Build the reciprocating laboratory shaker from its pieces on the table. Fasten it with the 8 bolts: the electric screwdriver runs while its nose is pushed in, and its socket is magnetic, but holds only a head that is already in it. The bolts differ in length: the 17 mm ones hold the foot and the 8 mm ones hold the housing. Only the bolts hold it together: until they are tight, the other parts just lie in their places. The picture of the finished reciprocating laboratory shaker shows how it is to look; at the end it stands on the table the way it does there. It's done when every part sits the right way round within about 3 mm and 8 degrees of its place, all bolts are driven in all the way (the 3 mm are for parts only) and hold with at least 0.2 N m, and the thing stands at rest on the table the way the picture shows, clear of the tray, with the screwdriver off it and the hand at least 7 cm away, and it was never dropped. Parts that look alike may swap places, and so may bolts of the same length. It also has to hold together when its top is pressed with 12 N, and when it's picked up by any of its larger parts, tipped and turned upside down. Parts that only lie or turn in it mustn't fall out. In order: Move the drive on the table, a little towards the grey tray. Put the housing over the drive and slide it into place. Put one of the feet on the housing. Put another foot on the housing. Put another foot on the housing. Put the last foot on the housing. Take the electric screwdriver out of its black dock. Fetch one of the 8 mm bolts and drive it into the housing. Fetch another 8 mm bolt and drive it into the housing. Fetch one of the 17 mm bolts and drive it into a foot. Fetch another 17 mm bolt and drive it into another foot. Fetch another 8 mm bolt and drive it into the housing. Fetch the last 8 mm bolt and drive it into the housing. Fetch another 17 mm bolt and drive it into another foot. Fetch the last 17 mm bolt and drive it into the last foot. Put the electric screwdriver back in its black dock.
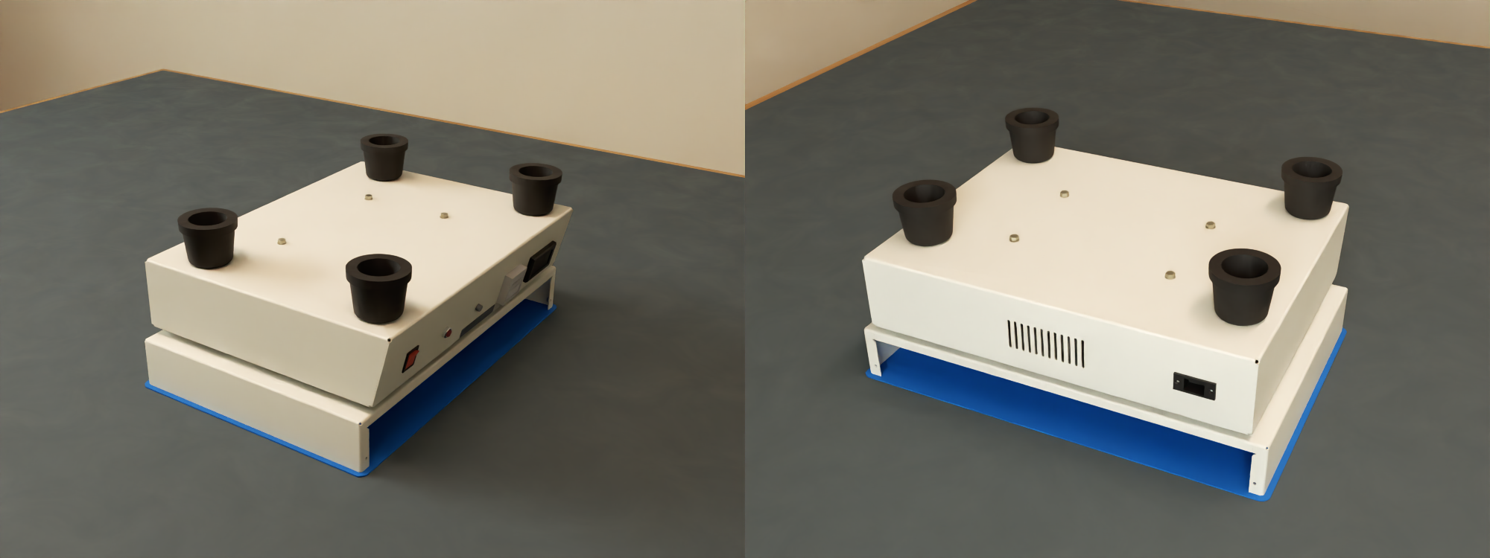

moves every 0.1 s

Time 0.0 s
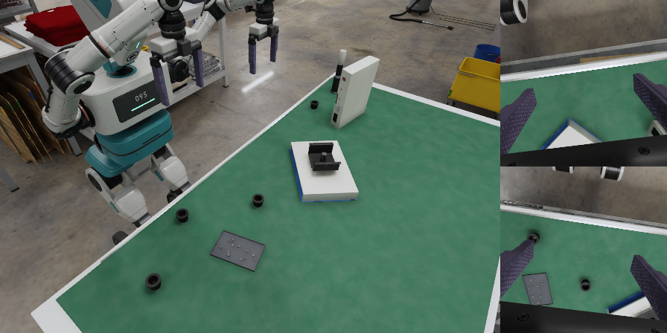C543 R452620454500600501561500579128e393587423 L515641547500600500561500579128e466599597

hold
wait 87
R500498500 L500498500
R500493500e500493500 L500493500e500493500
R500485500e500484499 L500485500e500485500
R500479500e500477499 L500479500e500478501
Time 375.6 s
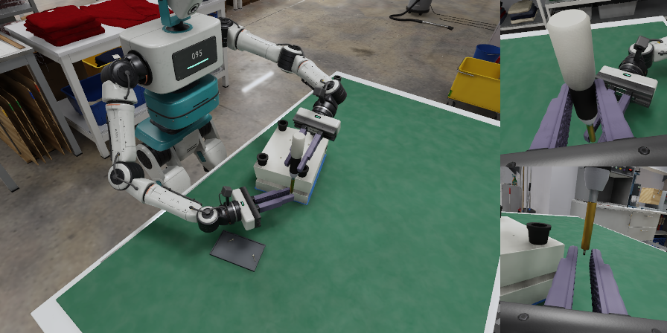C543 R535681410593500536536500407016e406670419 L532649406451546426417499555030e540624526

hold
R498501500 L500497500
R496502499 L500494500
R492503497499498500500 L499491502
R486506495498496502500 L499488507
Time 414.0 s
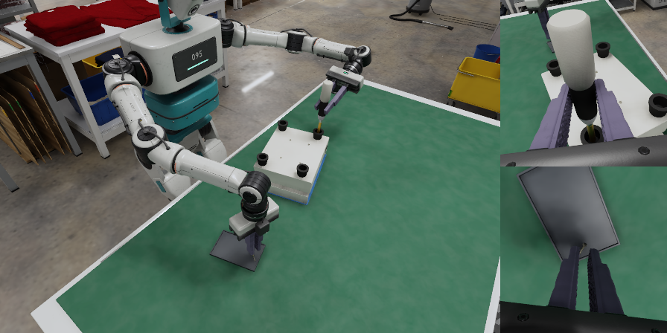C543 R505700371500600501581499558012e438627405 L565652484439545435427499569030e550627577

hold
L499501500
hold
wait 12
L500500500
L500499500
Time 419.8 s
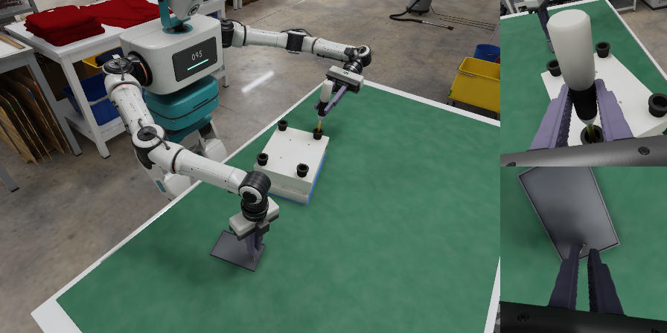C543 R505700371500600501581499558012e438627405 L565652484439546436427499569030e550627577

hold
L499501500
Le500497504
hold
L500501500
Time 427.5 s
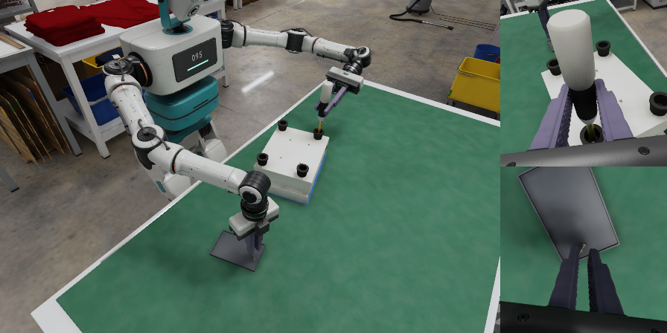C543 R505700371500600501581499558012e438627405 L565653484439545435427499568030e551626577

hold
L499505500
hold
L500505500
hold
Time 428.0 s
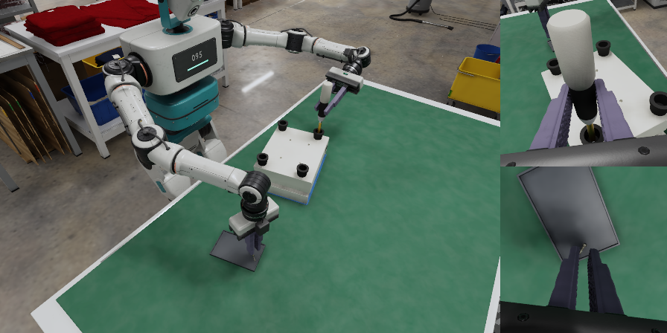C543 R505700371500600501581499558012e438627405 L565653484439545435427500568030e551626577

hold
hold
hold
hold
hold
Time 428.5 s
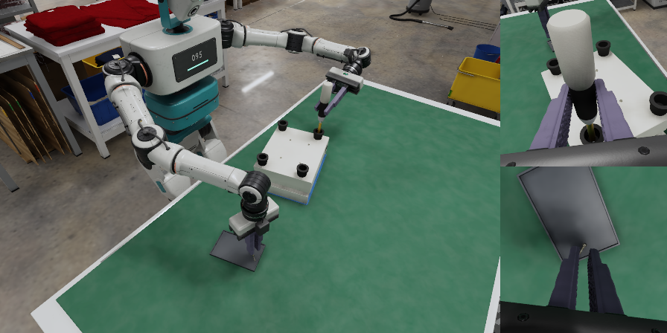C543 R505700371500600501581499558012e438627405 L565653484439545435427499568030e551627577

hold
hold
hold
hold
hold
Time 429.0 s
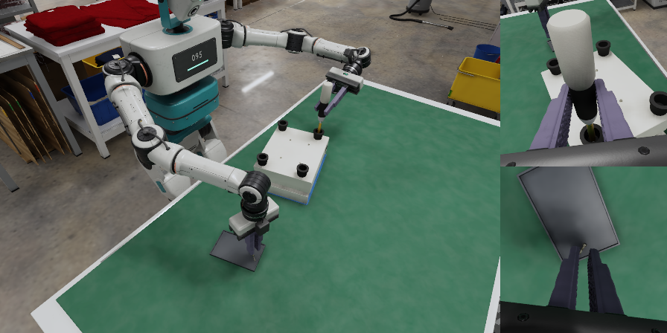C543 R505700371500600501581499558012e438627405 L565653484439545435427499568030e551627577

L500506500
L500507500
hold
L499506500
hold
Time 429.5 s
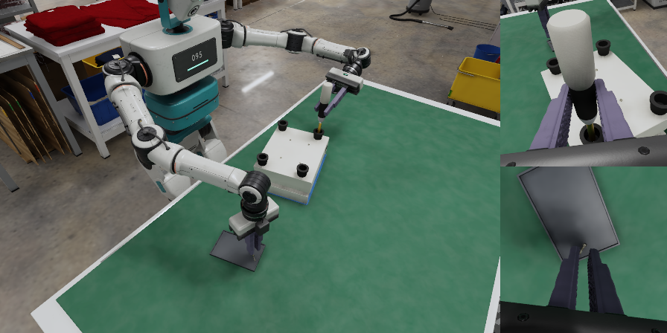C543 R505700371500600501581499558012e438627405 L565653484439545435427500568030e551627577

L500506500
hold
hold
hold
hold
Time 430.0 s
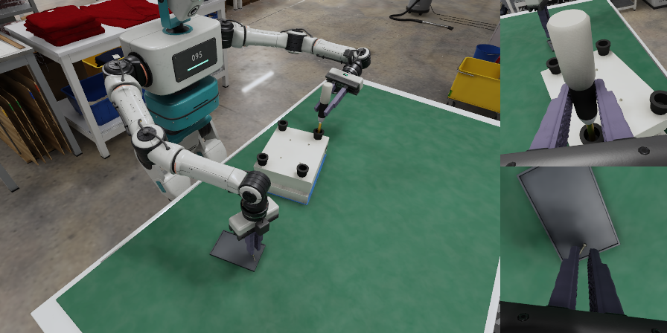C543 R505700371500600501581499558012e438627405 L565654484439545435427500568030e551627577

hold
hold
hold
hold
L500506500
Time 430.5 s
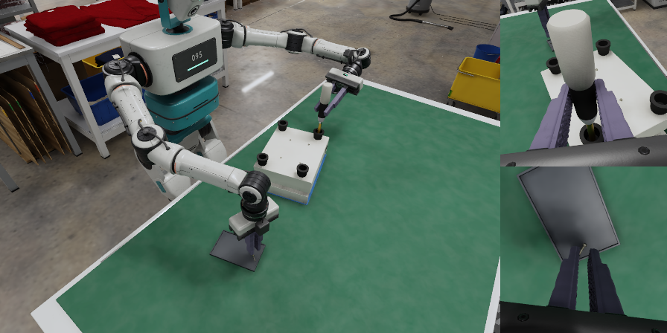C543 R505700371500600501581499558012e438627405 L565654484439545435427500568030e551627577

hold
hold
hold
hold
L500506500
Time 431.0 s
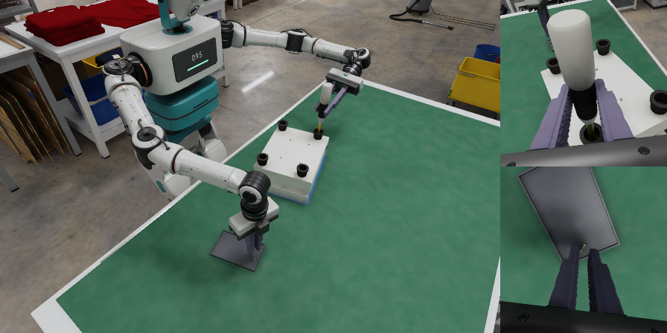C543 R505700371500600501581499558012e438627405 L565654484439545435427500568030e551627577

hold
hold
hold
hold
hold
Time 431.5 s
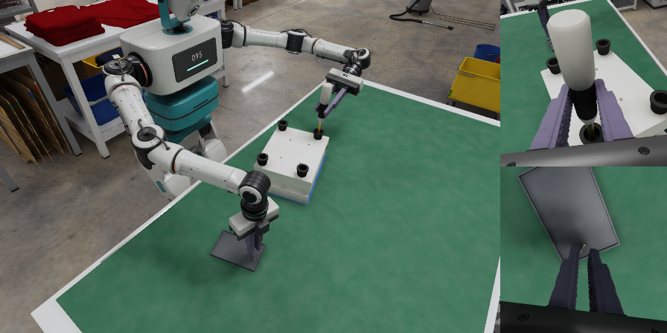C543 R505700371500600501581499558012e438627405 L565654484439545435427500568030e551627577

hold
hold
L500506500
hold
hold
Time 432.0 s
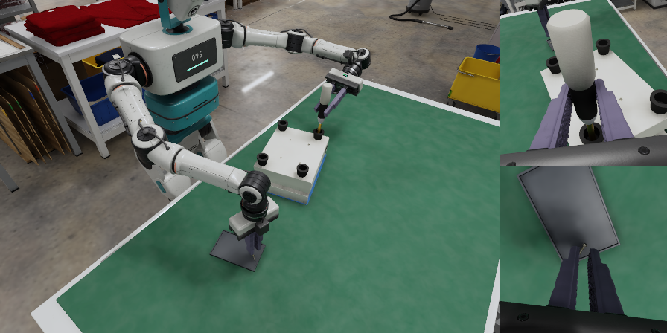C543 R505700371500600501581499558012e438627405 L565654484439545435427500568030e551627577

hold
hold
hold
L500506500
hold
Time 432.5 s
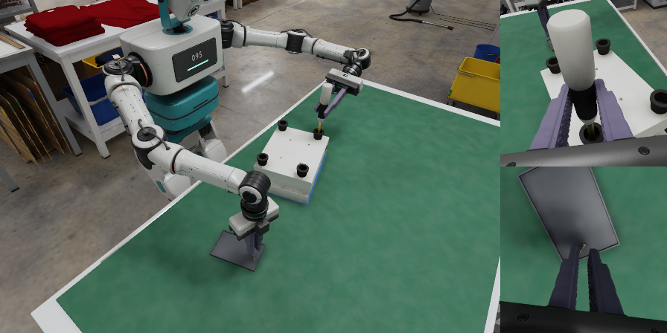C543 R505700371500600501581499558012e438627405 L565654484439545435427500568030e551627577

hold
hold
hold
hold
L500506500
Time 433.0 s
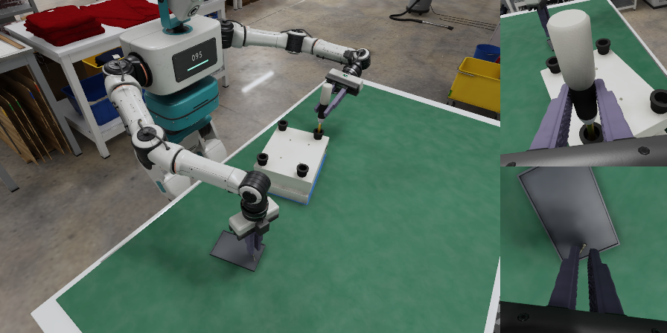C543 R505700371500600501581499558012e438627405 L565655484439545435427500568030e551627577

hold
hold
hold
hold
hold
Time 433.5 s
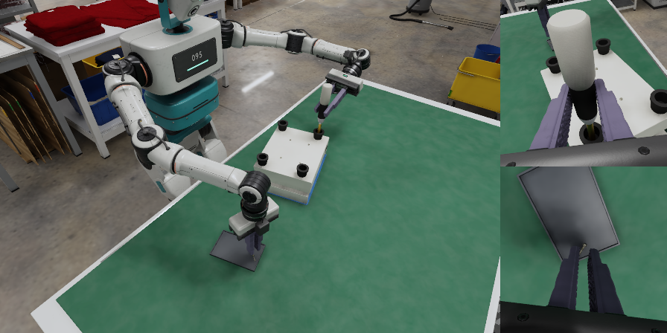C543 R505700371500600501581499558012e438627405 L565655484439545435427500568030e550627577

hold
hold
hold
hold
hold
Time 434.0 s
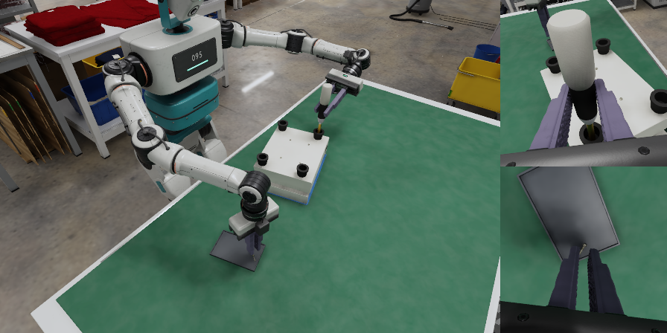C543 R505700371500600501581499558012e438627405 L565655484439545435427500569030e551627577

hold
hold
hold
hold
hold
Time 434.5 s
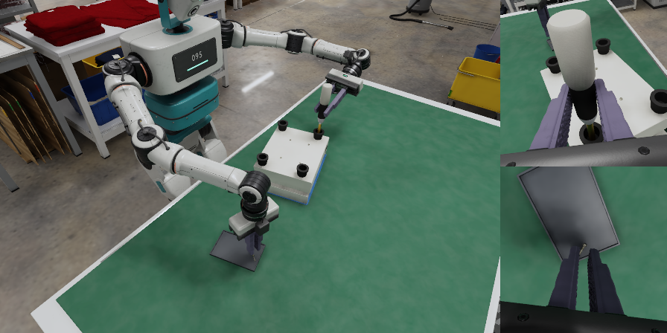C543 R505700371500600501581499558012e438627405 L565655484439545435427500569030e551627577

hold
hold
hold
hold
hold
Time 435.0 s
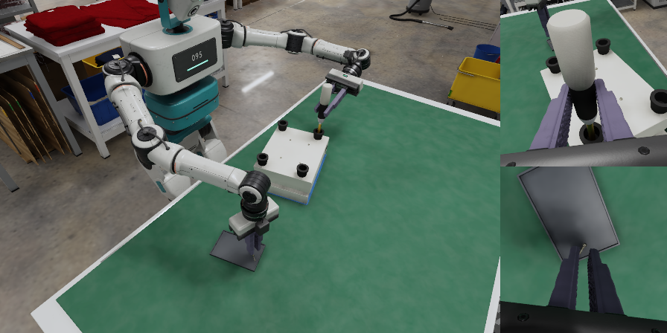C543 R505700371500600501581499558012e438627405 L565655484439545435427500569030e551627577

hold
hold
hold
hold
hold
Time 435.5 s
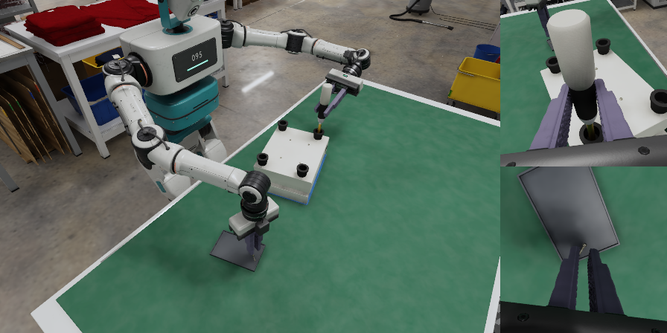C543 R505700371500600501581499558012e438627405 L565655484439545435427500569030e551627577

hold
hold
hold
hold
hold
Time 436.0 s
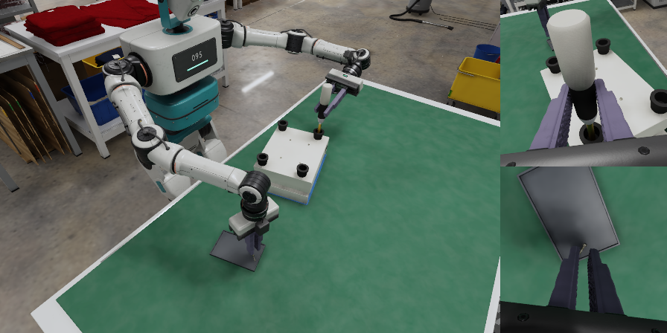C543 R505700371500600501581499558012e438627405 L565655484439545435427500569030e551627577

hold
hold
hold
hold
hold
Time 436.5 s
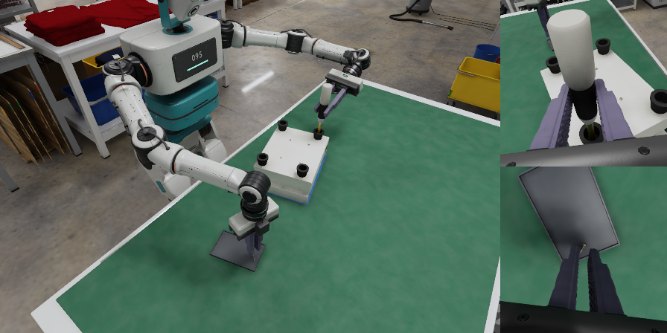C543 R505700371500600501581499558012e438627405 L565655484439545435427500569030e551627577

hold
hold
hold
hold
hold
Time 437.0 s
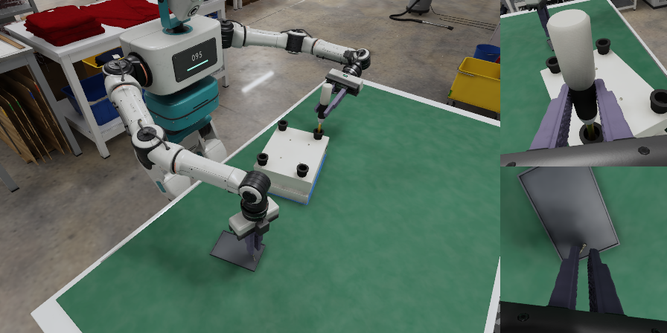C543 R505700371500600501581499558012e438627405 L565655484439545435427500569030e551627577

hold
hold
hold
hold
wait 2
L500504500
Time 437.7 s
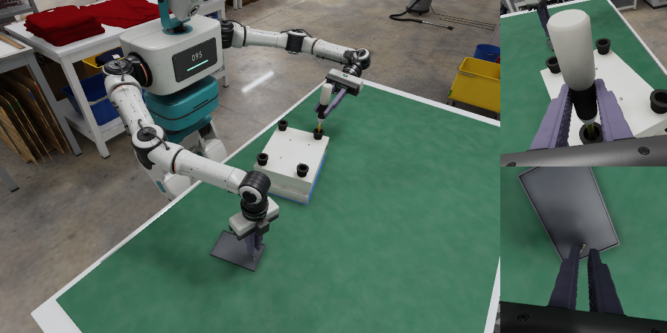C543 R505700371500600501581499558012e438627405 L565655484439545435427500569030e551627577

L500501500
L500497500
L500492500
L500484500
L499474499
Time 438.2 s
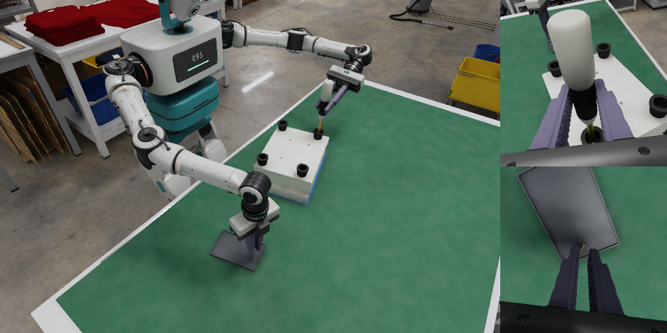C543 R505700371500600501581500558012e438627405 L565649484439546435427499568030e551626577

L495473494
L490475488
L484477479
L479479471
L476482465
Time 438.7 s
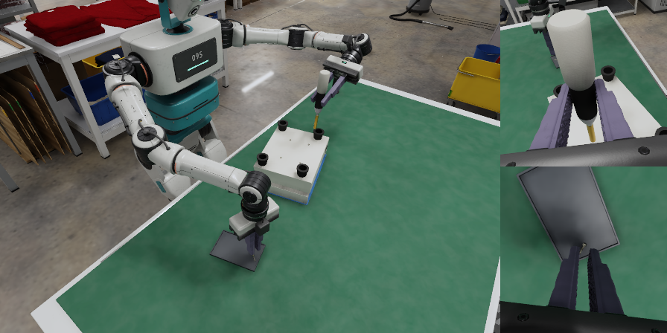C543 R505700371500600501581500558012e438627405 L557637473439546436427499569030e552622574

L474486462499499500500
L475489459e501495481
Re500498500 L477491458499499500500
L479495456500498500500e499496472
L480498456499497500500
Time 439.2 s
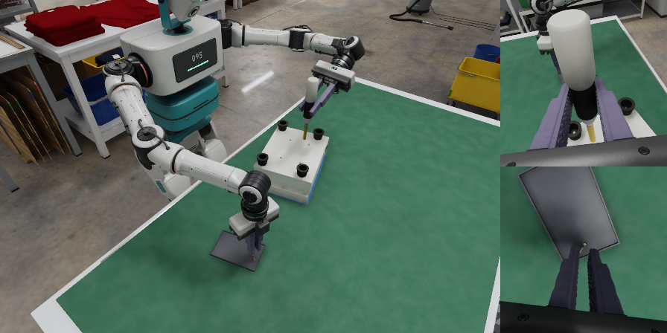C543 R505700371500600501581500558012e438627405 L544633449440546434426499567030e552618561

L483504455499497500500
L486505454499497500500
L488510454500496500500
L490515455500495500500
L490519456499494500500
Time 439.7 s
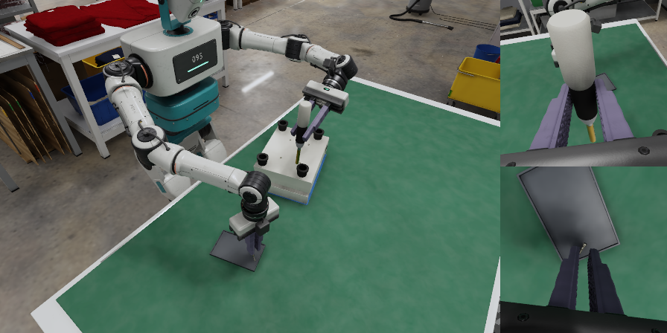C543 R505700371500600501581500558012e438628404 L536638424445545430422499562030e548620542

L491521457499494500500
L492522462500495500500
L493521469500495500500
L496515479
L498509488500497500500
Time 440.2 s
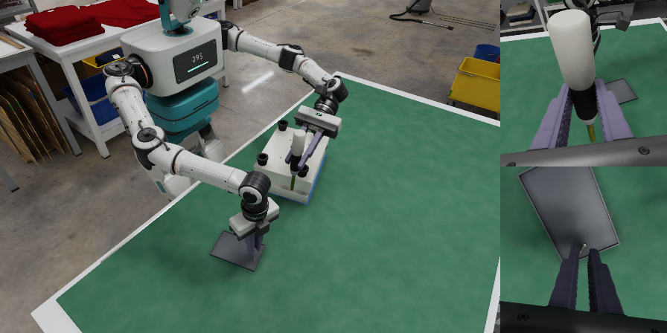C543 R505700371500600501581500558012e438628404 L532648406450545426417499556030e541624527

L500505494
hold
hold
L500499501
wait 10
R499502501
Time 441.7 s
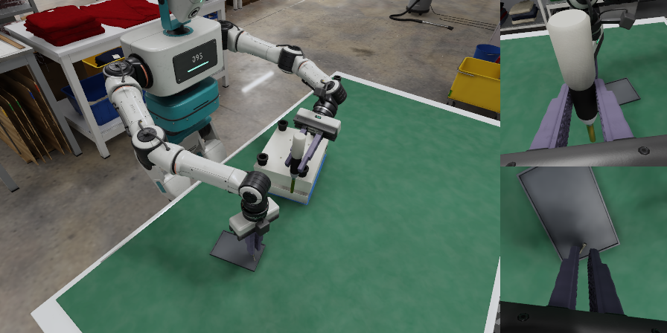C543 R505700371500600501581499558012e438628404 L532649406451545426416499555030e540624526

R499505501
R499509502
R498512503
R498514503
R499513503
